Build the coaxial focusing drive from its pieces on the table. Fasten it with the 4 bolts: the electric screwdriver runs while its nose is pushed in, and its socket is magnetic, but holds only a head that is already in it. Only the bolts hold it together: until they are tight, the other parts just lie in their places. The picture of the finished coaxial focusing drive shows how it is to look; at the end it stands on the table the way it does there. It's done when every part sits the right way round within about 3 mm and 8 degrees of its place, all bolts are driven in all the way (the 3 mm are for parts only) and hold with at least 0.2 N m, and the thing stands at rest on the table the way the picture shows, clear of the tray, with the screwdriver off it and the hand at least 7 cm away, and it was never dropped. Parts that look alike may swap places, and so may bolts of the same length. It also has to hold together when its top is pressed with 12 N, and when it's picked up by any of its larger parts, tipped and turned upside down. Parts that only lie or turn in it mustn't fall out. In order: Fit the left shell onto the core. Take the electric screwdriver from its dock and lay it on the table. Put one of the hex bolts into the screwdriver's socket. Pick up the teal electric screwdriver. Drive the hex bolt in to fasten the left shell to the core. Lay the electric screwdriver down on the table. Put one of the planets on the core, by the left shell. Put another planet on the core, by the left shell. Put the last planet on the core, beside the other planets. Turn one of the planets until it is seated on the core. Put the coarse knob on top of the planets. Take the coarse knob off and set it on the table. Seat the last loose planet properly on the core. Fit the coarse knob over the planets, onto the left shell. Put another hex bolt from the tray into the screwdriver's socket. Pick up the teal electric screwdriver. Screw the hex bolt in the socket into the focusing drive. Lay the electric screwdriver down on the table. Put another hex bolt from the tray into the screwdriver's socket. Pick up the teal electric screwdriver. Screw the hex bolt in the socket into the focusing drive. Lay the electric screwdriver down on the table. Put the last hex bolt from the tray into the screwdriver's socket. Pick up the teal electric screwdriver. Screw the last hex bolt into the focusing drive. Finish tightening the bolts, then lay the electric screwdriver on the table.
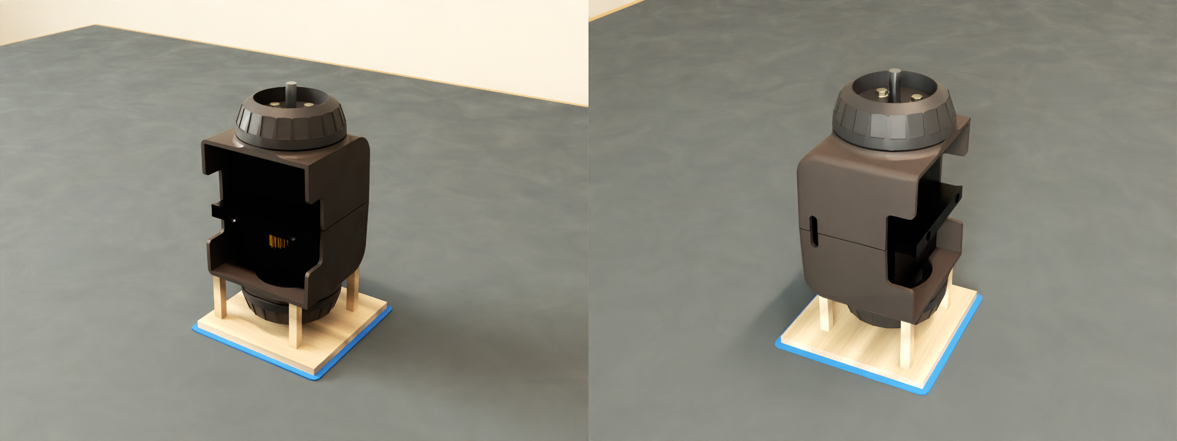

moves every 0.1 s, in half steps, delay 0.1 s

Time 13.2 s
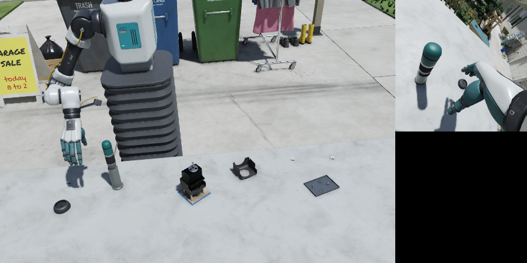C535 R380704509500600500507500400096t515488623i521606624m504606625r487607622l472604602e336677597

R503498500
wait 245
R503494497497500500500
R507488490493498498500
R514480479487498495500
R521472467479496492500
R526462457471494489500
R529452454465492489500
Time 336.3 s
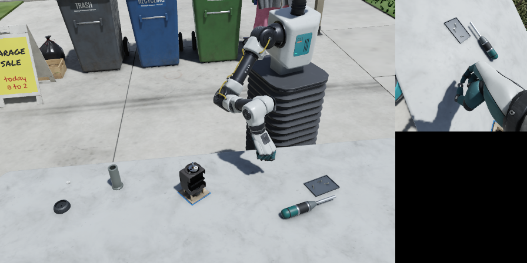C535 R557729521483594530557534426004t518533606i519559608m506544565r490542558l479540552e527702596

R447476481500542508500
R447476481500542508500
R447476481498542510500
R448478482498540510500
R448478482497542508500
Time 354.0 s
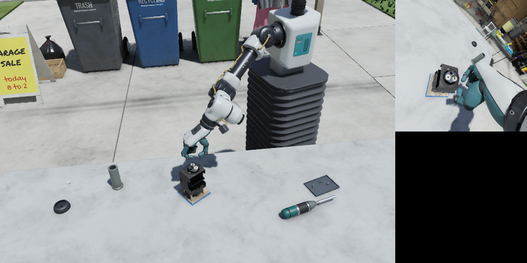C535 R491709501500600500404500471009t518530606i518564608m506544574r490540566l478539560e522688586

R501468504
R500482503
hold
hold
hold
hold
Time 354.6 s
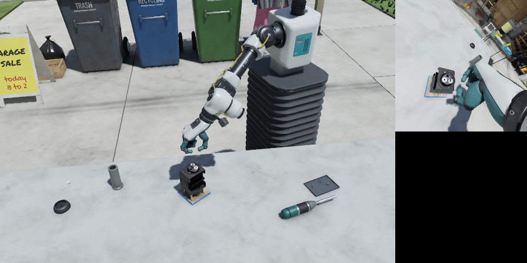C535 R491704501500600500404500471009t518530606i518564608m506544574r490540566l478539560e522685584

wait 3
B500498499
B499494498
B498489496
B497484495
B497479493
B496475491
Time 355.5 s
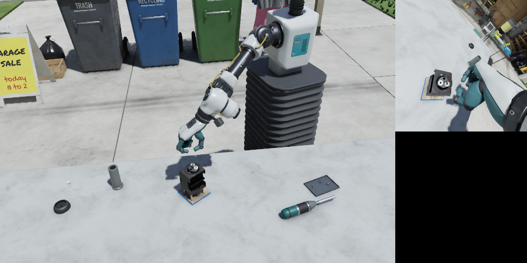C535 R486704501500600500404500472009t518530606i518564608m506544574r490540566l478539560e517685584

B496471490
B495466489
B494462487
B493459485
B493456485
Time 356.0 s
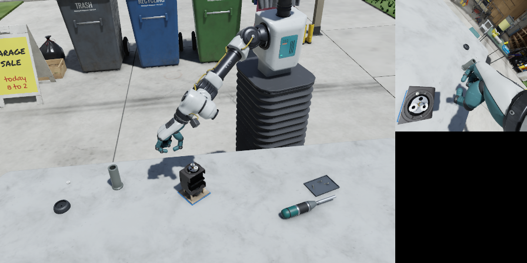C535 R465704503500600500403500476009t518530606i518564608m506544574r490540566l478539560e499685585

B492453484
B492451483
B492450483
B492449483
B491448482
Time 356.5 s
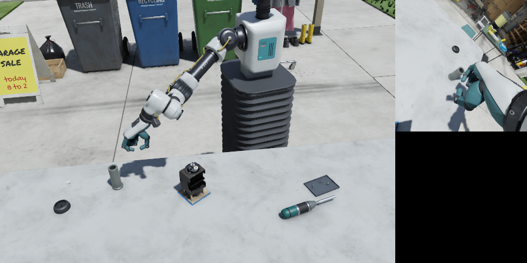C535 R432704508500600500402500481009t518530606i518564608m506544574r490540566l478539560e471685587

B491448482
B492449482
B492450483
B492452483
B492453484
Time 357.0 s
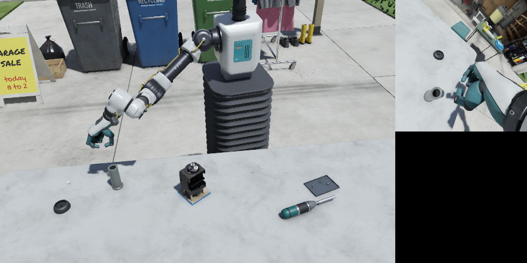C535 R396704515501600500401500488009t518530606i518564608m506544574r490540566l478539560e441685592

B493456485
B493459486
B494462487
B495466488
B495469489
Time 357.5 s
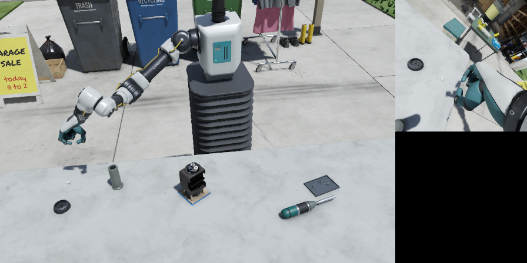C535 R367704523501600500400501493009t518530606i518564608m506544574r490540566l478539560e415685597

B496474491
B497479493
B497484494
B498488496
hold
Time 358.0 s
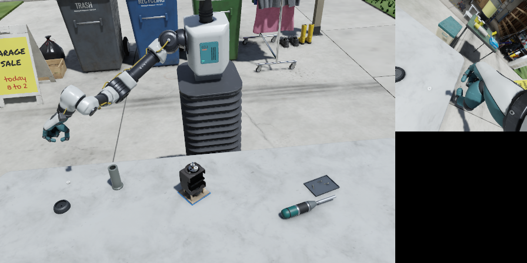C535 R350704528501600500400501496009t518530606i518564608m506544574r490540566l478539560e401685601

hold
hold
hold
hold
hold
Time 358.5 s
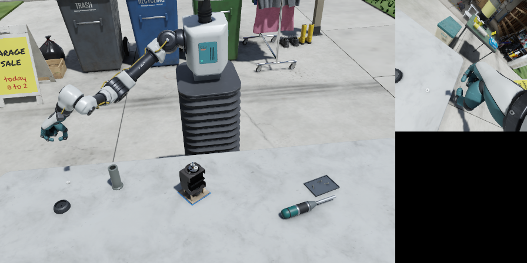C535 R349703528500600500400500496009t518530606i518564608m506544574r490540566l478539560e400685601

hold
hold
hold
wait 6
R504500502t499496500i499504500
R509510495500496500500
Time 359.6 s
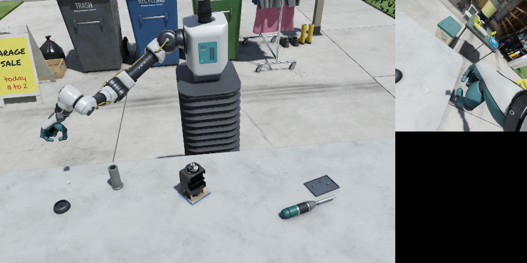C535 R349704528500600500400500496009t518530606i518564608m506544574r490540566l478539560e400685601

R513528485500490500500i500503500
R521548475500484500500
R525566466500480500500t500499500
R530578459499476501500
R533584456499474501500
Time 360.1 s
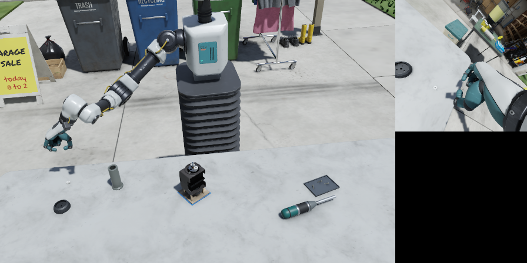C535 R353714523501600500401501485015t517526606i517568608m506544574r490540566l478539560e403690600

R534588455499474501500
R531586457499476501500
R528576463499480501500
R522562474499484501500
R513544485
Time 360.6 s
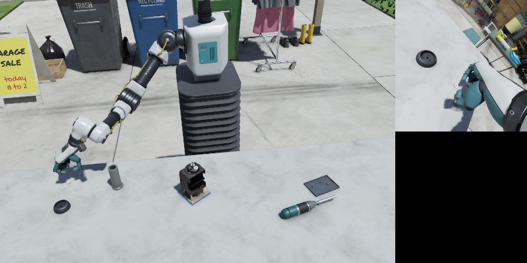C535 R359735512500600500406500466015t517526606i517568608m506544574r490540566l478539560e413698596

R506528495500496500500
R503512500
hold
hold
hold
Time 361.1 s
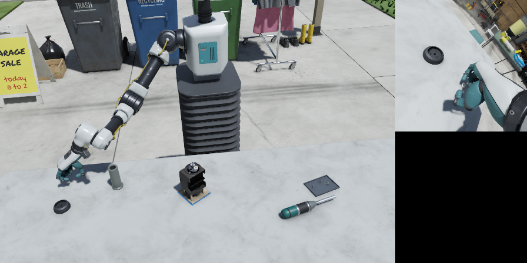C535 R361741511500600500407500464015t517526606i517568608m506544574r490540566l478539560e417699594

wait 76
R494500505
R485508511
R471518519
R464526523499500501500
R464528523
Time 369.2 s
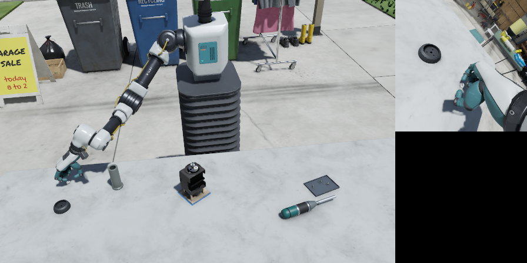C535 R357743513500600500407500464015t517526606i517568608m506544574r490540566l478539560e415699595

R475524517
R487518509
R497516506
R501510501
hold
